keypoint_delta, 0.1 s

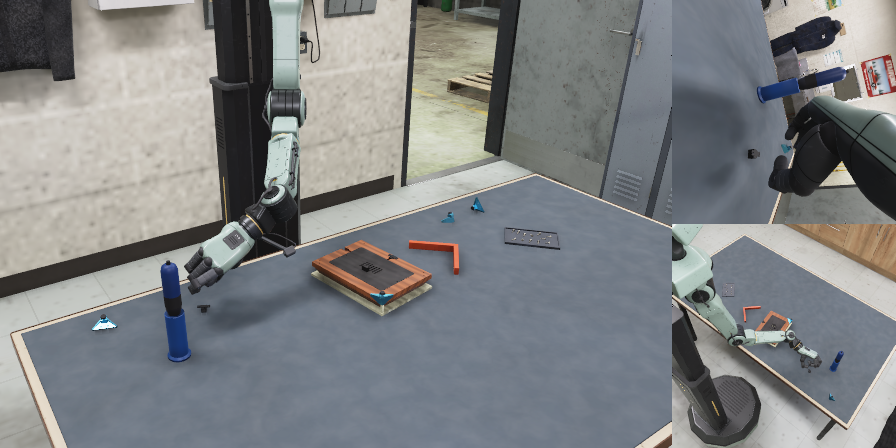R -301 774 1236, -63 77 4, -35 -24 -91, 19, tips 22 30 129, 23 83 130, 8 52 90, -13 49 79. Base. Camera 836, 0 44 90, 100 -1 0

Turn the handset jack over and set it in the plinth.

R493494496522513509508509507t500500500i500499500m500500500r500500500 B500500500
